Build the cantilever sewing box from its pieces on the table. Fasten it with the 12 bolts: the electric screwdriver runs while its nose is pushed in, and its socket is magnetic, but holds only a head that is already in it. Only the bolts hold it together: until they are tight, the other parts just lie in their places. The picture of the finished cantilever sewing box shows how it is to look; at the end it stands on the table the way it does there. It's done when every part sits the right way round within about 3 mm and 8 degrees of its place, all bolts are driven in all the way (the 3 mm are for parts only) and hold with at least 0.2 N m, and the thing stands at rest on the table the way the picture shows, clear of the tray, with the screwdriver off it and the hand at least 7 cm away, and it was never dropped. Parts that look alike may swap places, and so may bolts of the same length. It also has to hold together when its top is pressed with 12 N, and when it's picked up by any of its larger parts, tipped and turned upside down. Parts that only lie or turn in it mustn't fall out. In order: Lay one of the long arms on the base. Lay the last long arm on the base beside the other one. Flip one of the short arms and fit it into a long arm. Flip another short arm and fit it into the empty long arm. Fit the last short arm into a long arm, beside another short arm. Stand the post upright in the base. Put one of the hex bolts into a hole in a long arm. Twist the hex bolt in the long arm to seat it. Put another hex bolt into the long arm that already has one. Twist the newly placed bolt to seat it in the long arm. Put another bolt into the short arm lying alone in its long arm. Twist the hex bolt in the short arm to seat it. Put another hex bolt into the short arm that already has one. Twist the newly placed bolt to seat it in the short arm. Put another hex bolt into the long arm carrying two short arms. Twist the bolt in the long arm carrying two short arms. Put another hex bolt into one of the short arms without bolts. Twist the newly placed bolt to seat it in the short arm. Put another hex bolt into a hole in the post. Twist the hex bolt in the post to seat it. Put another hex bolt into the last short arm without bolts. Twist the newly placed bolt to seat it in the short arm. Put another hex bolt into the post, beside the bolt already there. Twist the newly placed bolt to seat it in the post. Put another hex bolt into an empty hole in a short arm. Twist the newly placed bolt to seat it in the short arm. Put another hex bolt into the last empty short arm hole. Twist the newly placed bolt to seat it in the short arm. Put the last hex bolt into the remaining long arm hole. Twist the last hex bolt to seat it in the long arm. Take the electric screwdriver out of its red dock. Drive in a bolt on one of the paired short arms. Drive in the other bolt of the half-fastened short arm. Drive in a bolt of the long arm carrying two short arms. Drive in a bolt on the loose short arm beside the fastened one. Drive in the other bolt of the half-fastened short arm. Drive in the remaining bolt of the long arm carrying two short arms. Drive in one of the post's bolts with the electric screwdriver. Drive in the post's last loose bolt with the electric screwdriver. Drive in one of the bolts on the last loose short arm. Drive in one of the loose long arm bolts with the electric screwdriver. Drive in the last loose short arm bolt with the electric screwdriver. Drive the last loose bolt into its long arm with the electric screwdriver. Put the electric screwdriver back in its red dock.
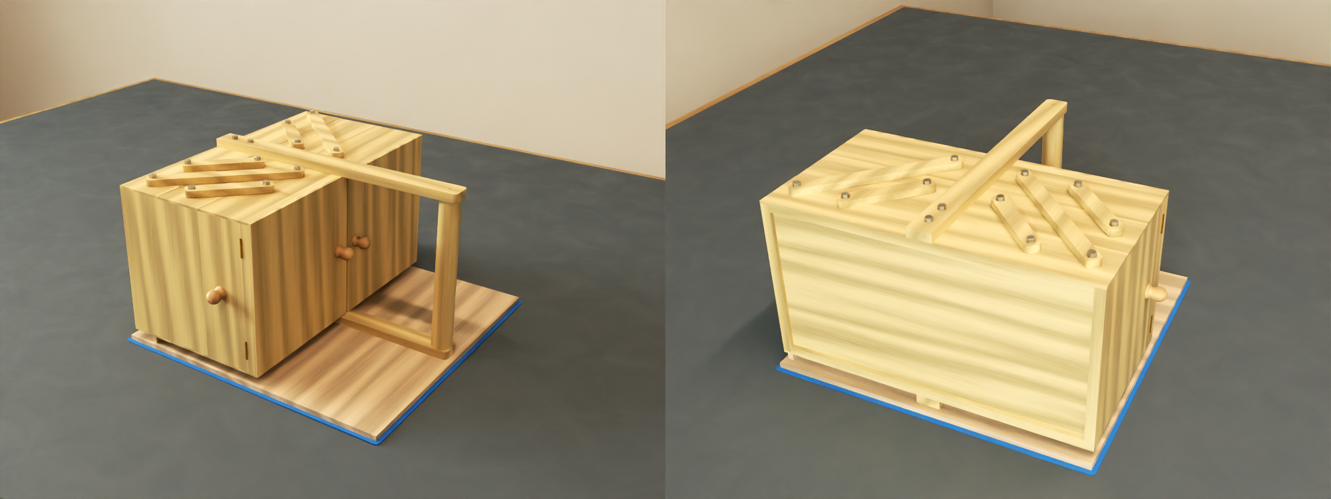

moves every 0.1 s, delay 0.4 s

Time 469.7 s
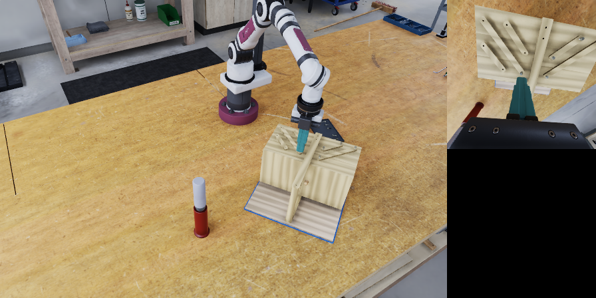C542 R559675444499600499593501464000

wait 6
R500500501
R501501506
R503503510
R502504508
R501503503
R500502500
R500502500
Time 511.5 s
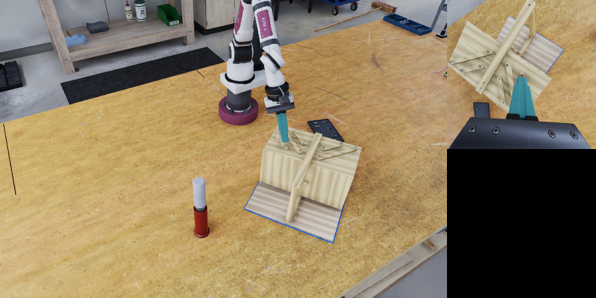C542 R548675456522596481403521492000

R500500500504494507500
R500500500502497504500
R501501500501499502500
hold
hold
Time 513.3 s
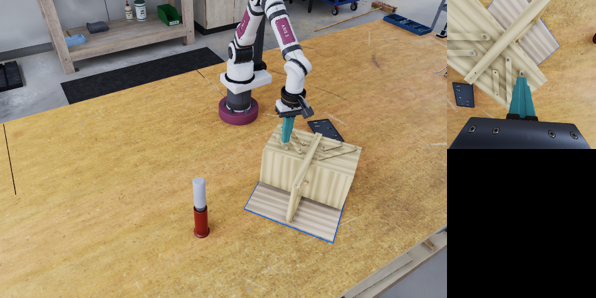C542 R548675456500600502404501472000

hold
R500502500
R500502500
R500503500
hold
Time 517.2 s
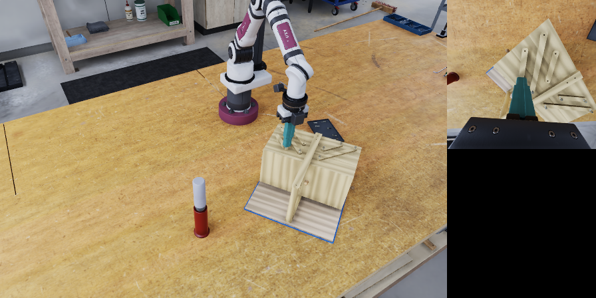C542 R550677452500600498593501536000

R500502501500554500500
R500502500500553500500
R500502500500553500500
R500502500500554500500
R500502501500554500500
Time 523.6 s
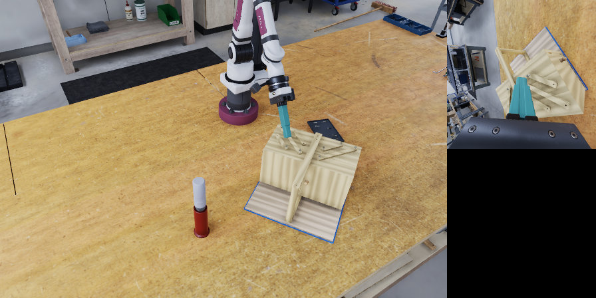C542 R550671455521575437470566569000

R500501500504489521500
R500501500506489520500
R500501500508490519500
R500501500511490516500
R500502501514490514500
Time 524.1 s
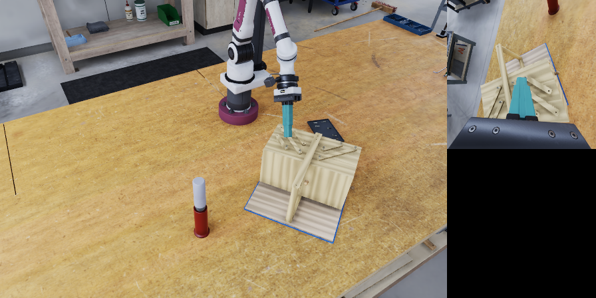C542 R550671456504579439439550561000

R500502501516491511500
R501502500517491507500
R500502501519490503500
R500503501520489499500
R500503500519489495500
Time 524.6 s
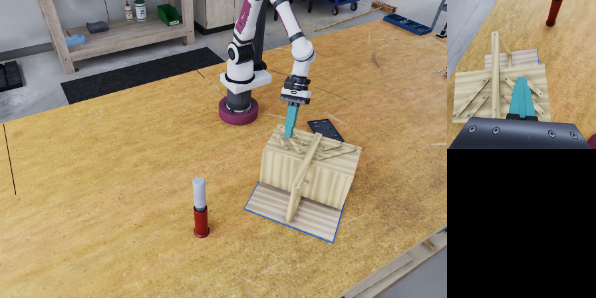C542 R550671456488589456417515554000

R500504500517489492500
R500505501514491493500
R500507500510494495500
R500506500505497497500
hold
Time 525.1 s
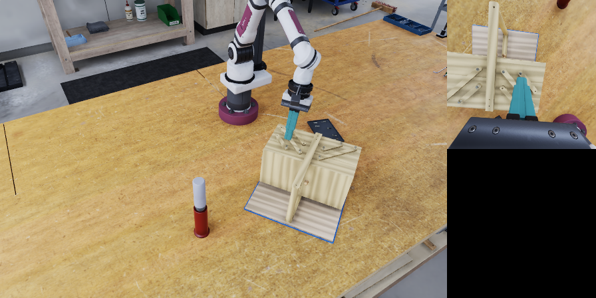C542 R550672456494599488408499539000

hold
R500500500500500500500
hold
hold
hold
hold
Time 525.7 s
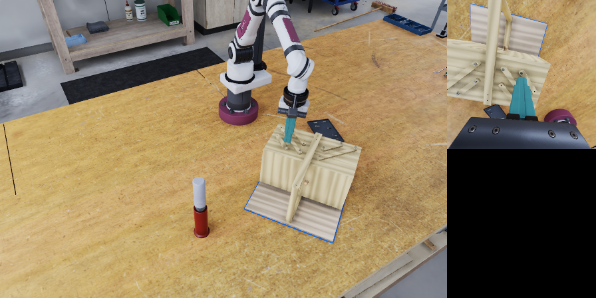C542 R550675457501600501405501532000

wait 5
R500500499
R499502493
R497503488
R498504491
R499503497
R500503500
hold
R500502500
R500502500
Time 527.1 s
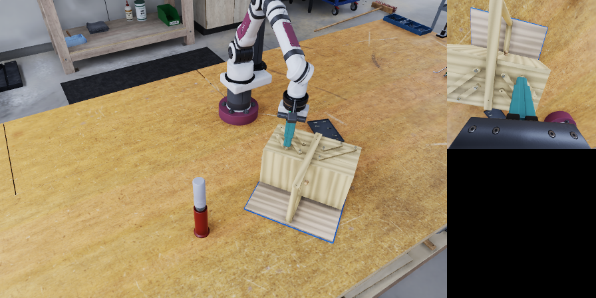C542 R550676453501600501405501532000

R500502501
R499502501
R499502501
R499502501
hold
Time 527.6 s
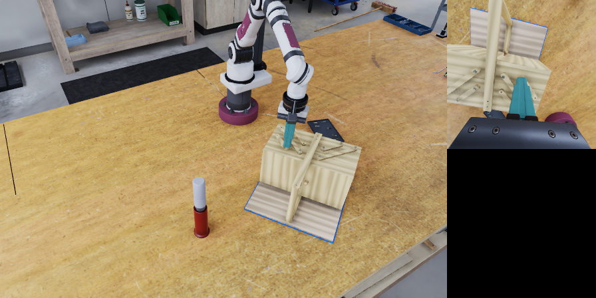C542 R550677453501600501405501532000

hold
hold
hold
hold
hold
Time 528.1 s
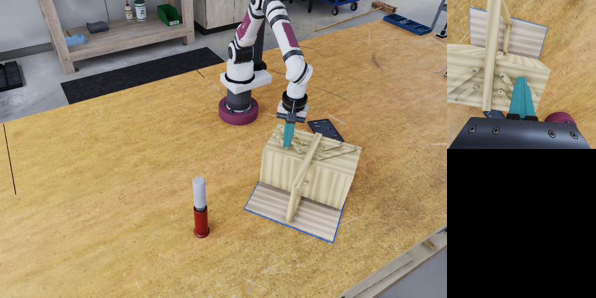C542 R549677453501600501405501532000

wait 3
R500501500500508500500
R500501500500529500500
R500501500500547500500
R500501500500553500500
R500501500500553500500
R500501501500553500500
R500502501500554500500
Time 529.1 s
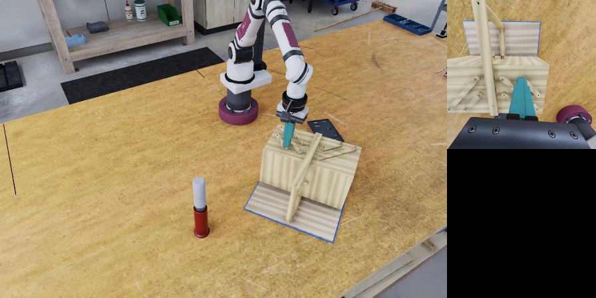C542 R549677453501600500418501558000

R500502500500554500500
R500502500500554499500
R500502500500553499500
R500502500501553500500
R500502500501553500500
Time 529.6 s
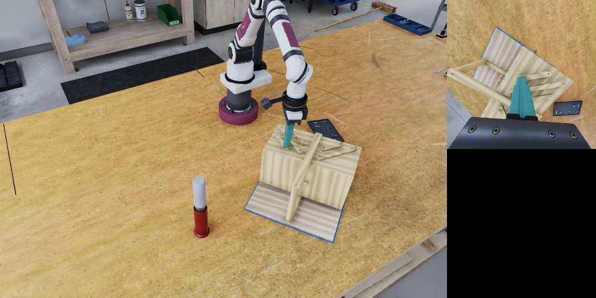C542 R550677453501600499506501600000

R500502500500554500500
R500502500500554500500
R501502500500553500500
R501502500500553500500
R500502501500554499500
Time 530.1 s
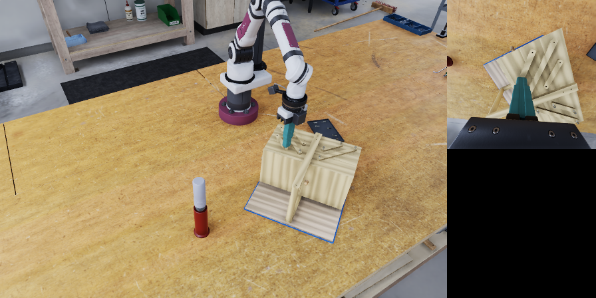C542 R550677452500600498588501548000

R500501501500554499500
R500501500500553500500
R500501500500553500500
R500501500500553500500
R500502500500553500500
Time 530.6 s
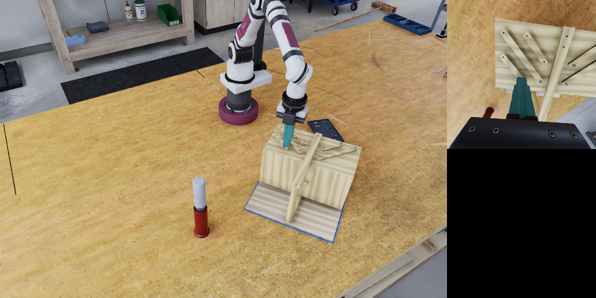C542 R549677452499600499587501450000

R500502500500553500500
R500502500500553500500
R500501500500554500500
R500501500499554500500
R500501500499553500500
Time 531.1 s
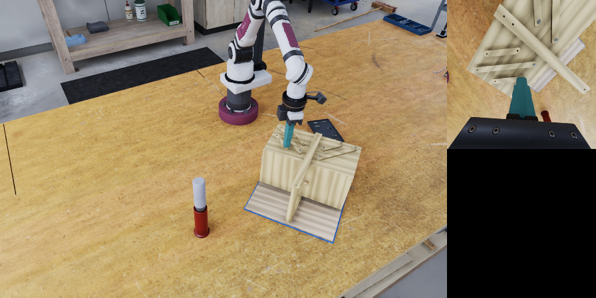C542 R549677452498600501504501400000

R500502500500553500500
R500502500500545500500
R500501500500524500500
hold
hold
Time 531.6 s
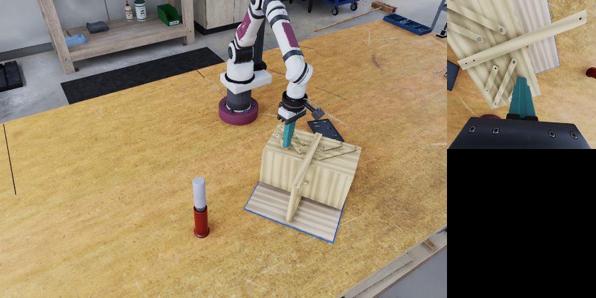C542 R549677453500600502417501445000

hold
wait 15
R501499501
R505491503499498500500
R511483506497496499500
R523482512497491499500
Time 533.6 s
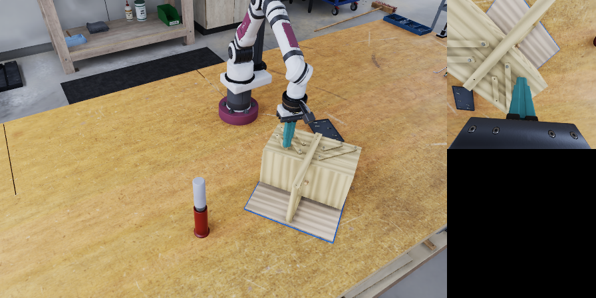C542 R549677453500600502404501473000

R534486520497485500514
R539490525497483500507
R540493528498482500500
R539496530499481500500
R536498532499481500506
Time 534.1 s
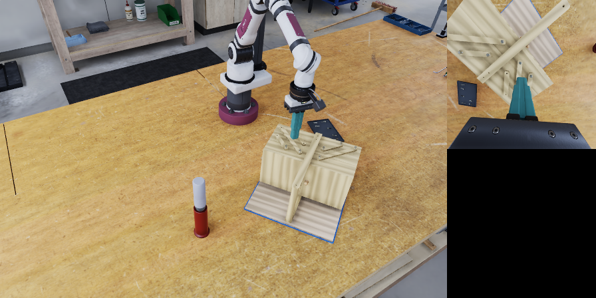C542 R556670457501600498407500464000

R534499535499481499500
R533501536500482500500
R532503537500482501500
R529505538501481501500
R526507539501481501500
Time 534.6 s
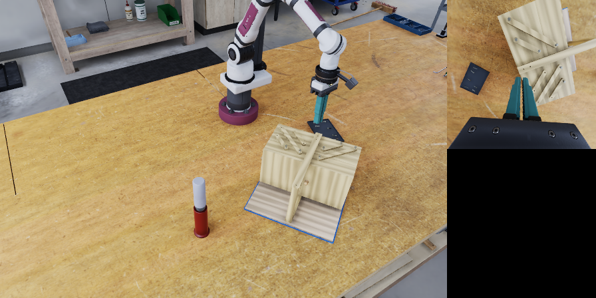C542 R577668474501600493425496434005

R524509540501481501500
R522511542502481502500
R519513542502482503500
R516516542502482503500
R513519542502482503500
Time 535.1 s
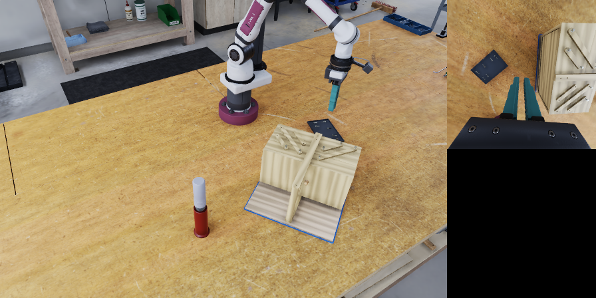C542 R593670494501600492452494412010

R511523542503482505500
R510526540503482506500
R507532538503483507500
R505537535503485508500
R503542530503488509500
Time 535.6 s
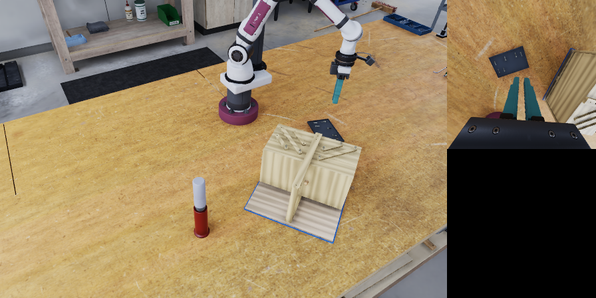C542 R602679517496600494485493401010

R501546524502490510500
R501545516502493509500
R500540509502496507500
R500531504502498504500
R500521501501500502500
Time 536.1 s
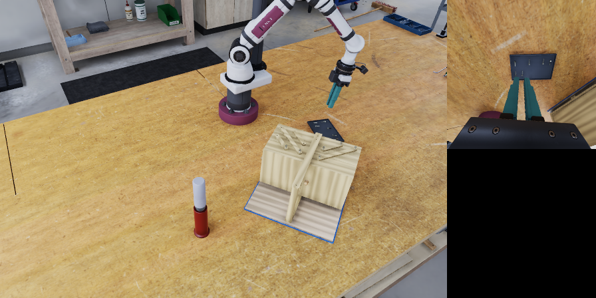C542 R605698536481598495513497401010

R500511500
hold
hold
hold
hold
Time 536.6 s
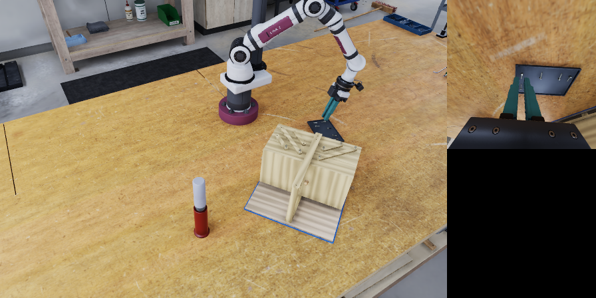C542 R605715539471596495518501402010

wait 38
R500502500
R499505500
R499506499
R499504497
R500503496
R500503496
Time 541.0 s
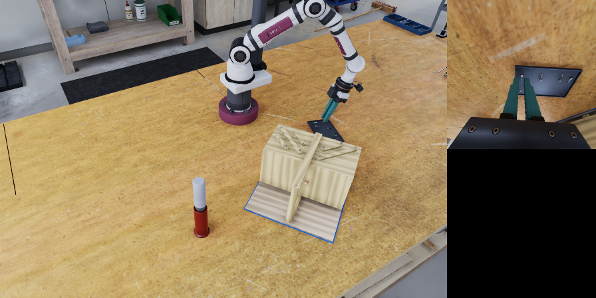C542 R605716539471596495518501402010

R500502496
R501500496
R501499497
R500498499500502500500
R500497501500506500500
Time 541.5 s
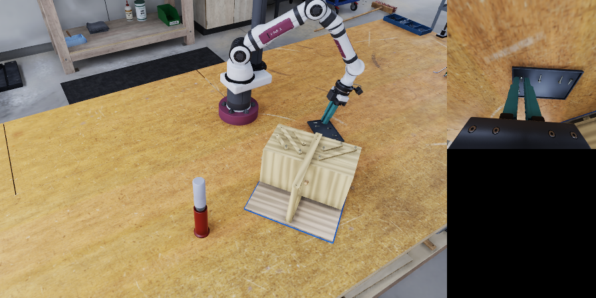C542 R604718537471596495518501402010

R501498502500510500500
R502498502500512500500
R502498501500514500500
R501499501500513500500
R501499501500509500500
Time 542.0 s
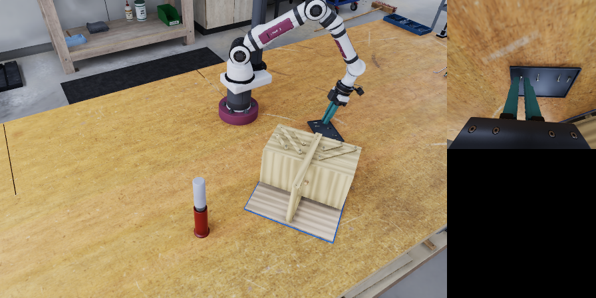C542 R605718537471596497512501401010

R501499501500505500500
hold
R500500500500501500518
hold
hold
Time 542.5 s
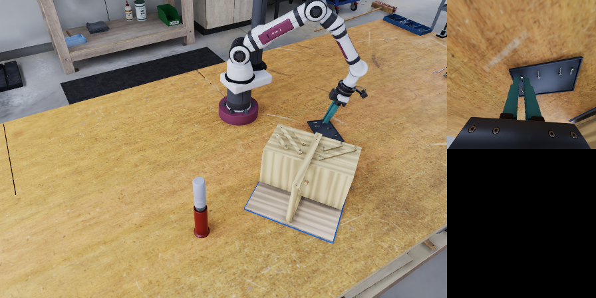C542 R605717537471596503491501400010

hold
hold
hold
hold
hold
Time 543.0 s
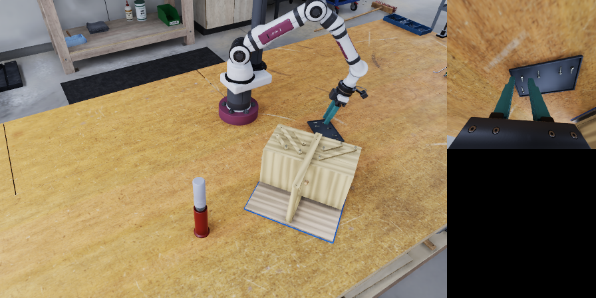C542 R605717538471596504489501401028

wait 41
R500500500500500500485
hold
hold
hold
hold
R500500500500497500500
R500501500500494500500
R500502499500493500500
R500502499500492500500
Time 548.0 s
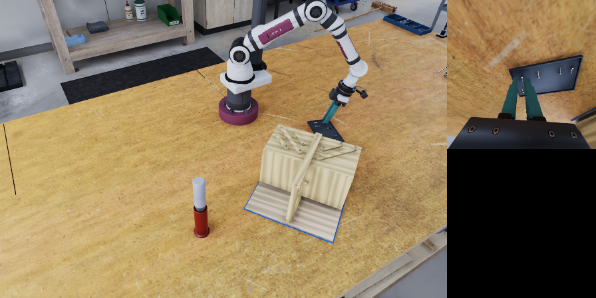C542 R605717538471596504489501401013

R500502500500493500500
R500502500500496500500
R500503500500498500500
R500505500
hold
